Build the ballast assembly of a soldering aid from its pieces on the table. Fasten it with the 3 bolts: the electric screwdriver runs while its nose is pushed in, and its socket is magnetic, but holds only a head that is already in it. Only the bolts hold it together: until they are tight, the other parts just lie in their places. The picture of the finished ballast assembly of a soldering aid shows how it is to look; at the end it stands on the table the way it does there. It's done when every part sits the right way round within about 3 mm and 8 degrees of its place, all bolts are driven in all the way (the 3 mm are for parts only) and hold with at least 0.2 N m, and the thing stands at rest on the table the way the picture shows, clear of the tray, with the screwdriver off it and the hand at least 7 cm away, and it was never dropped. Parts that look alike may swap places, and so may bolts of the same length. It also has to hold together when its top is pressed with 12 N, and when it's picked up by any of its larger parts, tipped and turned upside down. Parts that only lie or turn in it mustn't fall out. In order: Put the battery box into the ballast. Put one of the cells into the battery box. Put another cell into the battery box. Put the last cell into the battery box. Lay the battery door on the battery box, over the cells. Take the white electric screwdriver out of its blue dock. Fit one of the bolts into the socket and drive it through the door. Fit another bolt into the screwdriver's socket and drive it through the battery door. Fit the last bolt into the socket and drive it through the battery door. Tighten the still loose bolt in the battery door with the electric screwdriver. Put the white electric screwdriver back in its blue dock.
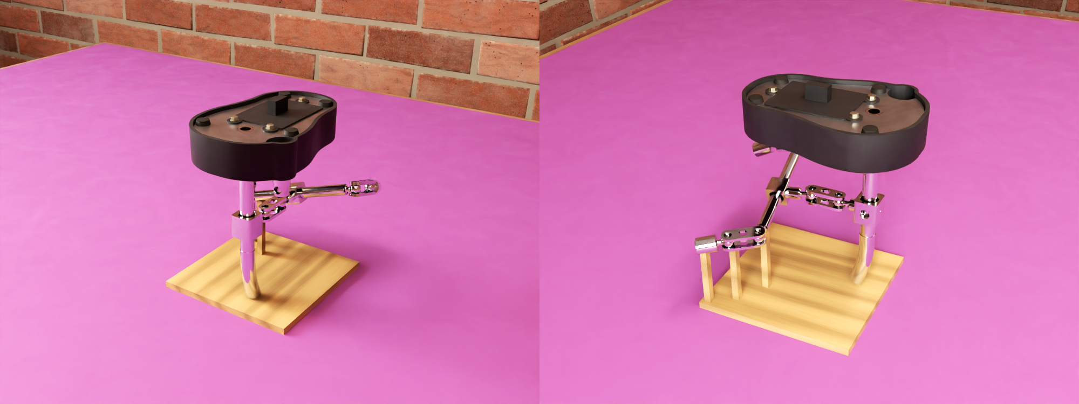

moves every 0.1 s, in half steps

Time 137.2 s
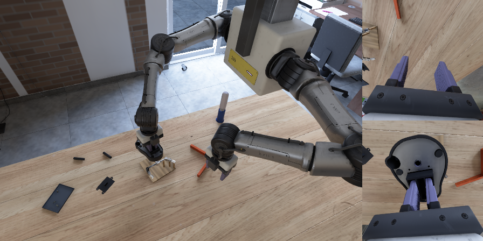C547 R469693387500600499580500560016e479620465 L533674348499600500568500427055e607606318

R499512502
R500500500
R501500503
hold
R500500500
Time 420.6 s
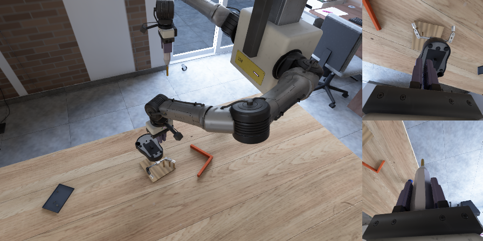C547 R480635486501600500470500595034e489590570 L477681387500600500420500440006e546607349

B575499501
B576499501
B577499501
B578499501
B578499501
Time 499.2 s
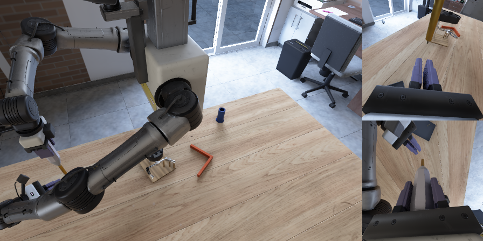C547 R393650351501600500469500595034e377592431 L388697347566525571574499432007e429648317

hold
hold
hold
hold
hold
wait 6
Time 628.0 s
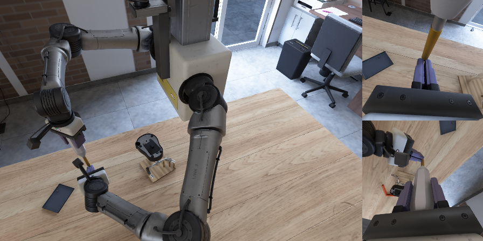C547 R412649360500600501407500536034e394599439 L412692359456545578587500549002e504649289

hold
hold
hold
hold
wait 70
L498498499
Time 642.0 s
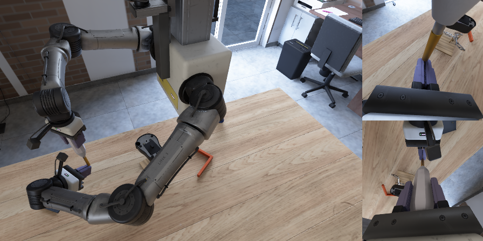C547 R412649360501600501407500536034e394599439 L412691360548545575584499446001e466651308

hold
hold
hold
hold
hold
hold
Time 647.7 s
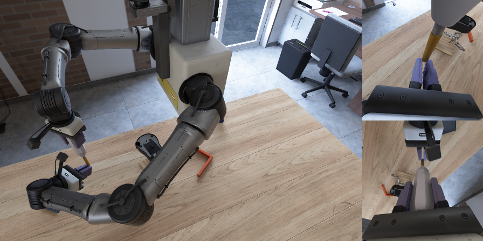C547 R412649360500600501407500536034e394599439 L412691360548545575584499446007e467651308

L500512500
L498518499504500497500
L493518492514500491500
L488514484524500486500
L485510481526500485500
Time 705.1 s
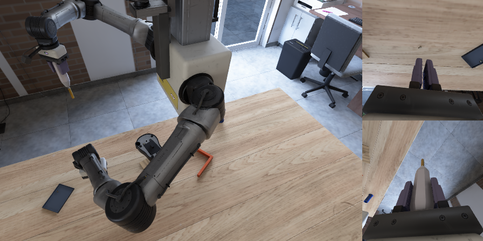C547 R375635442500600500407500536034e390599521 L415715363498599511402501481007e469641302

L515514515517570502500
L513514514513570500500
L515514515510570499500
L514514517508572498500
L511514513506568497500
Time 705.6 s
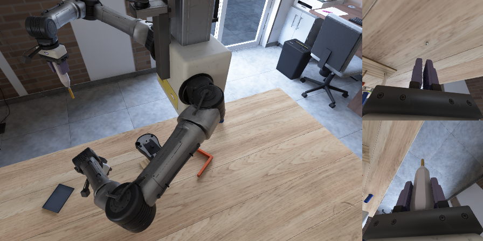C547 R376635441500600500407500536034e390599521 L419718367508598520407500536007e468642304

L509514509504560497500e477500517
L506508506500540500500
hold
L502500501500504500500
hold
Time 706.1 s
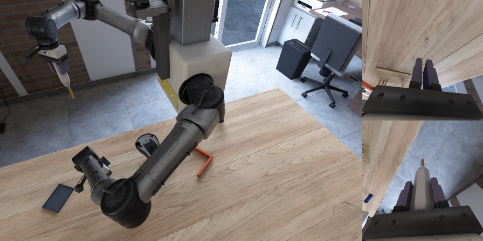C547 R376635441500600500407500536034e390599521 L421721368516597518425500567007e465642306

hold
hold
L498500499
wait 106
L500500500500498500500
L496514503496488503500
L493530505492476507500
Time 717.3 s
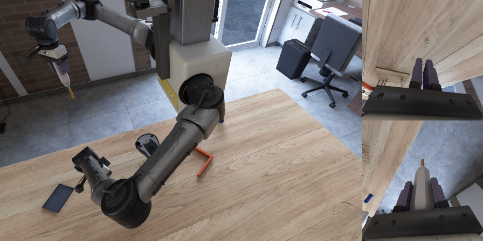C547 R375635441500600500407500536034e390599521 L420722368515597518423500564007e465643306

L493540508489468508500
L493540508489466508500
L495528504490476506500
hold
hold
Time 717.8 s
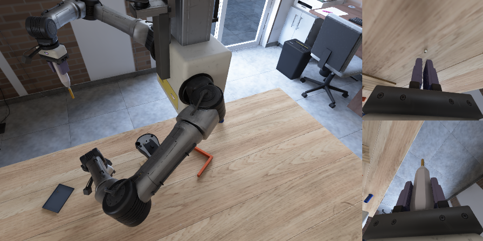C547 R376635442500600500407500536034e390599521 L419729370507599512411500546007e464647308

hold
hold
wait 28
L497504501
L497510501
L497514501
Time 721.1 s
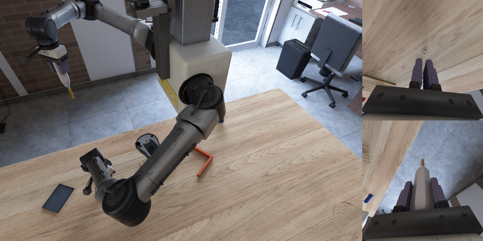C547 R375635441500600500407500536034e390599521 L419730370506599512411500546007e464648309

L500512500
L500512500
L502512501
L501514503
L499512502500498500500
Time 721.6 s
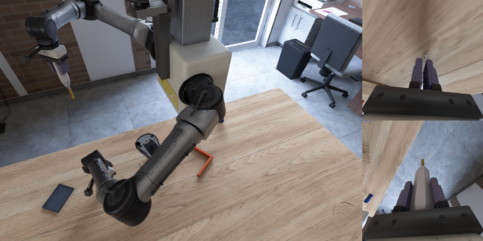C547 R375635442500600500407500536034e390599521 L419733370506599512411500546007e464650310

L498510499
L499508497
L499506497
L498506499
L498506499
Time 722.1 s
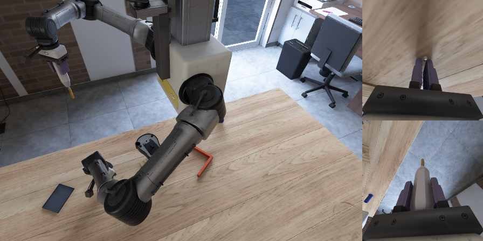C547 R376635441500600500407500536034e390599521 L419735370506599512411500546007e464651310

L500500500
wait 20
L498500499
hold
L496500498
L496500498500500500497
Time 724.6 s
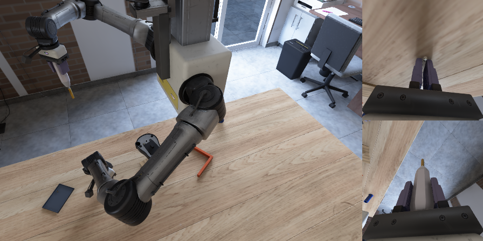C547 R376635442500600500407500536034e390599521 L419735370506599512411500546007e464651310

hold
hold
hold
hold
hold
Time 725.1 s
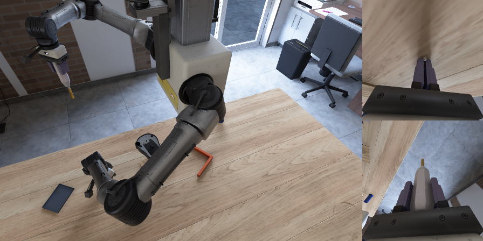C547 R375635441500600500407500536034e390599521 L418735370506599512411500546002e464651310

L500500500500500500497
hold
hold
L498500499500500500504
hold
hold
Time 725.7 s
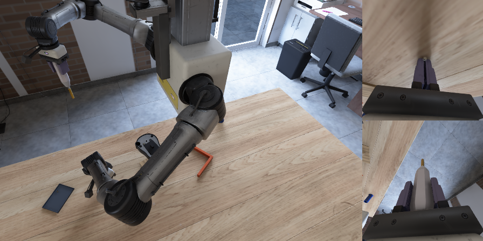C547 R376635442500600500407500536034e390599521 L418735369507599512411500546002e464651310

hold
L499500502
hold
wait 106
L500490500
L500472500
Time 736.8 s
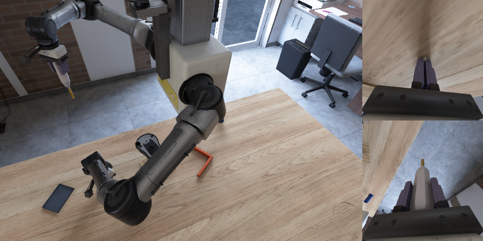C547 R375635442500600500407500536034e390599521 L418735370506599512411500546002e464651310

L500458500496490503500
L500456496486468504500
L501462494478450506500
L503470490474440506500
L504476488472438505500
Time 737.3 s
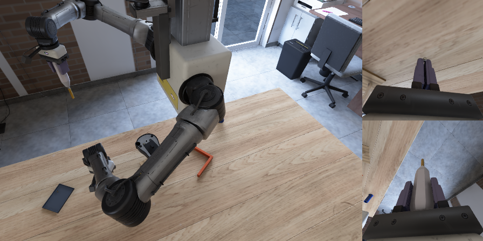C547 R376635442500600500407500536034e390599521 L419725368500600500401500517002e464646308

L504478488470436500500
L504478488470436497500e473492520
L505478491472436494500
R506498489 L507478490473436492500
R523504467 L509478491474436488500
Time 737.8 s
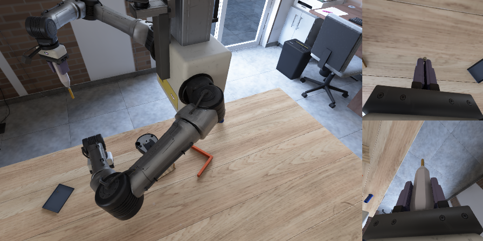C547 R376635441500600500407500537034e390599521 L420719365510597477408500461002e458645312

R541508440 L509478491475438484500
R553512422 L508476493476438480500e479498523
R560512414 L510476494479436480500
R562514411 L509476496482436479500
R563514409e485486406 L512476499484438475500e482486513
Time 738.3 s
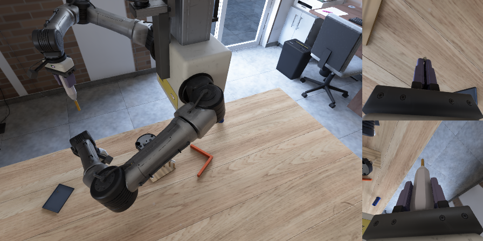C547 R387638424499600500407499536034e385597503 L423714364536589472439500421002e454646317

R565510410 L512476499487438473500e484476509
R565506410500500500500 L509474500489438474500e486470504
R563510409 L511474501495436472500e497484496
R562514411 L511474501497436471500
R559516412 L509474500500436470500
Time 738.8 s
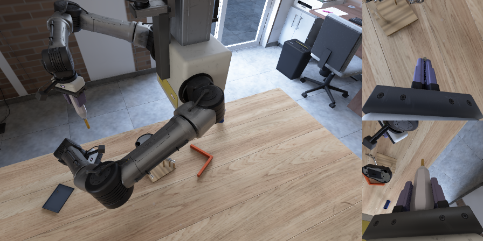C547 R405642399500600501407499536034e384594477 L426707364569572497496500400002e452641318

R557516411 L507476504502438471500
R559516412e523500399 L507476504505438473500
R563514413500500500500 L507476504510436473500e536512467
R567514414 L505476503514436474500
R562512420 L501476503515438476500
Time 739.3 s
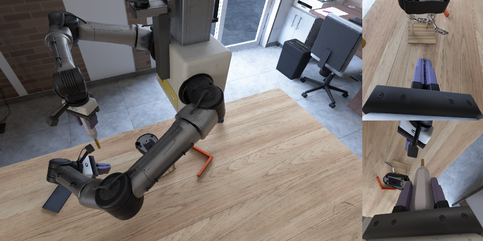C547 R421647376500600501407499537034e390595451 L428700366574553542550500413002e460645311

R551512430 L501478503516444479500
R536506451 L499482502513456484500
R517502477 L499490502507476492500e528516486
hold
hold
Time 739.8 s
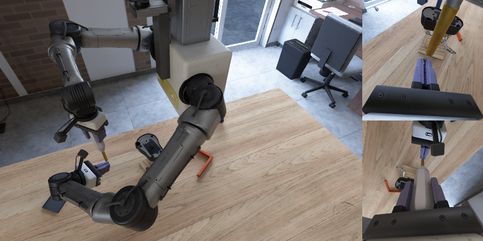C547 R428649366500600501407499536034e395596439 L428696366562540567574499433002e469649305

hold
R501498498
hold
hold
hold
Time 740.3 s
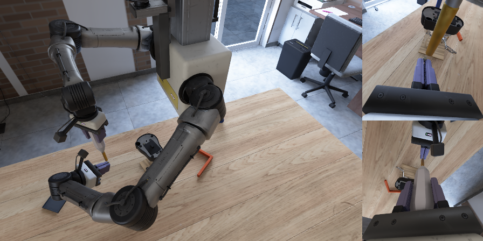C547 R428649366500600501407499536034e395596440 L428696366562541567574499432002e469649305

hold
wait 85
L499494497
L498486495
L497480494
L497480494
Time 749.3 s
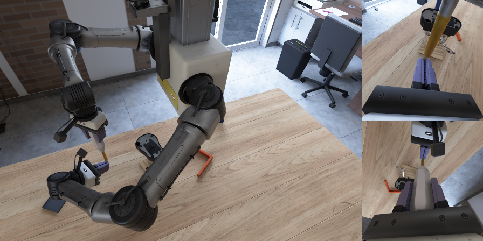C547 R428649366500600501407500536034e395596440 L427694366562541567574499432002e469648304

L498486495
L499492497
hold
hold
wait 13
L500498500
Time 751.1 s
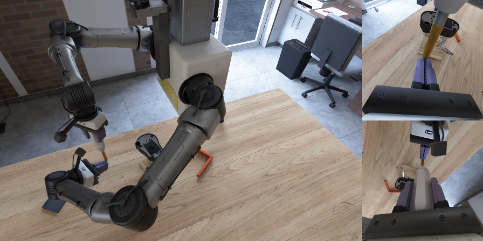C547 R428649366500600501407499536034e395596440 L427692365562541567574499432002e469647304

L501494503
L501492503
L501492503
hold
hold
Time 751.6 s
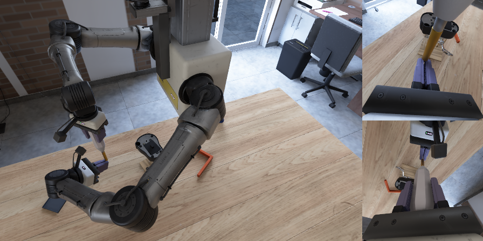C547 R428649366500600501407499536034e395596440 L427691366562541567574499432002e470646303

hold
hold
hold
hold
hold
hold
hold
hold
L500498500503500499500
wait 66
L498500499500496500500
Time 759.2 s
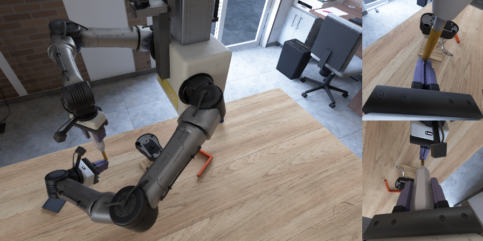C547 R428649366500600501407499536034e395596439 L427691366562540567574500432002e470646304

L498498499500488500500
L501498498500482500500
L501498498501480498500
L501498498501480498500
L500498500500482500500
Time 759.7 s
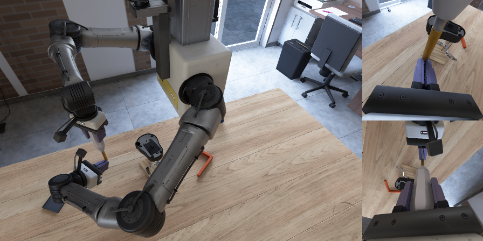C547 R428649366500600501407499536034e395596440 L427691366551540576583499445002e475647300

L500498500500482500500
L500498500500482500500
L500498500501480498500e522494485
L500498500502480501500
L499498497500482500500
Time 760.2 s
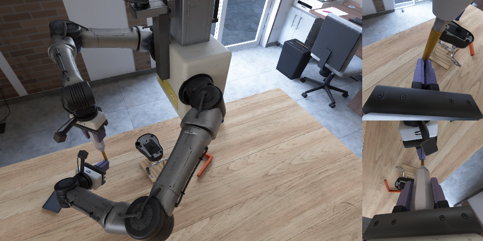C547 R428649366500600501407499536034e395597440 L427691366537540584591500459001e481646297

L501496498500482500500
L501498498500482500500
L502498501502480501500
L503498499503480499500
L503498499501482498500
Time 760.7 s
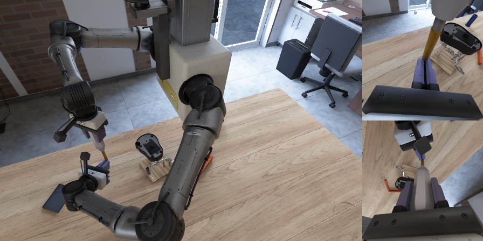C547 R428649366500600501407500536034e395596440 L428691366524540588596500473001e488646293

R498500499500500500500 L501500498500482500500
L500500500500482500500
R500500500 L500500500500482500500
L500500500500482500500
L499498497502480501500
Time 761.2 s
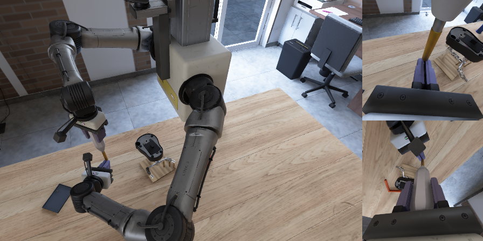C547 R428649366500600501407500536034e395597440 L428691366510541591599500489001e494646291

L499498497502480501500
L500498500500482500500
L500498500500482500500
L500498500501482498500
L501498498501480498500
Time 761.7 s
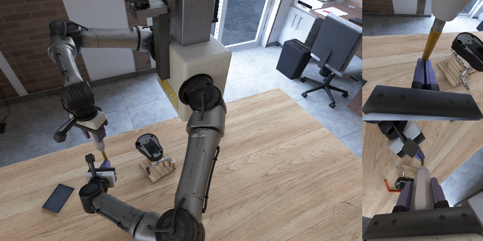C547 R428649366500600501407500536034e395597440 L428691365493540591600499508001e500646289

L500498500500480500500
L501498498502482501500
L501498498502482501500
L502498501500482500500e519490494
L499498502500480500500
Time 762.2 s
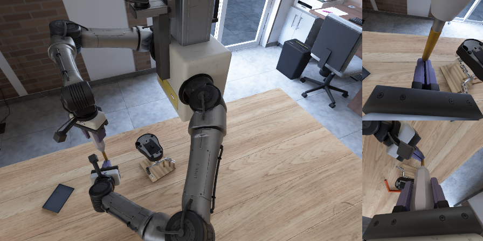C547 R428649366500600501407500536034e395596440 L428691366478540589597499524001e506645288

L499498502500482500500
L499498502500482500500
L500498500500482500500
hold
L500498500502502501500
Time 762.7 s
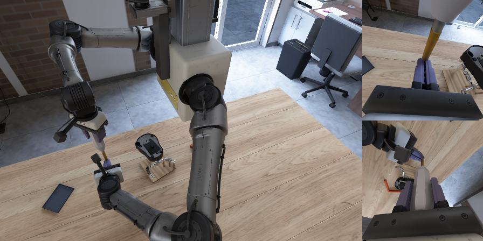C547 R428649366500600502407499536034e395596439 L428691366467540585593500537001e510644287

L497496501502508501500
L497496501
hold
hold
L500498500500500500500
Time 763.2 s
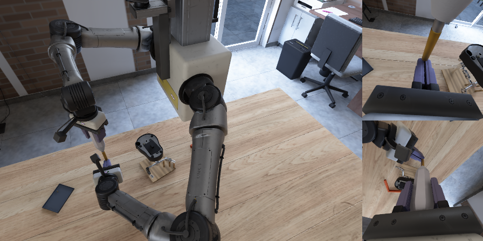C547 R428649366500600502407499536034e395596439 L428691366470540586594500533001e509644287

hold
hold
hold
hold
hold
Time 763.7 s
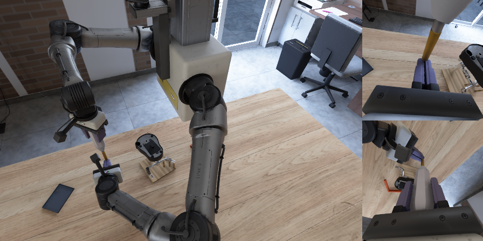C547 R428649366500600502407499536034e395596439 L428691366470540586594500533001e509644287

hold
hold
hold
hold
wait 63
L500500500
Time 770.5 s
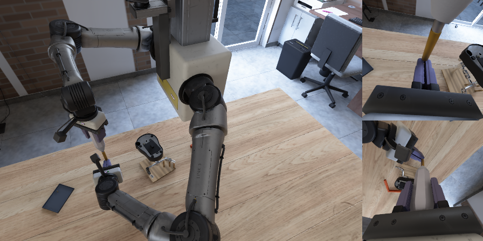C547 R428649366500600502407499536034e395596439 L428691366470540586594500533002e509644287

L500504500
L500506500
hold
hold
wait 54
L498502499
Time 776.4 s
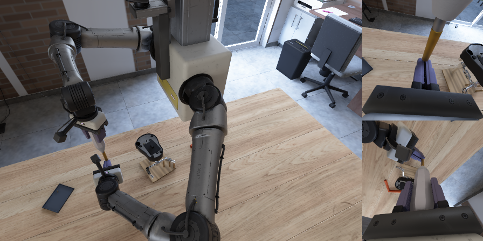C547 R428649366500600501407500536034e395597440 L428691366470540586594500533002e509645287

L498504499
L500506500
L502508501
L502510501
L502514501
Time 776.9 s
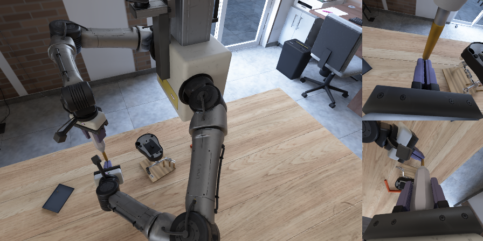C547 R428649366500600501407500536034e395597440 L428693366470540586594500533002e509646288

L500518500
L498522499
L498518499
hold
hold
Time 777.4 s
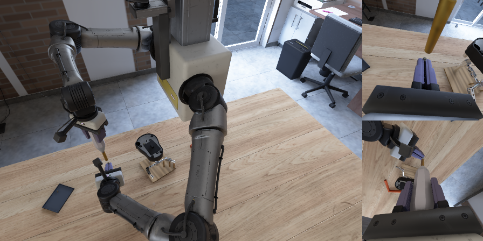C547 R428649366500600501407500536034e395597440 L428697366470540586594500533002e509648288

L500500500
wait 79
L499492497
L499482497
L500474496
L502474496
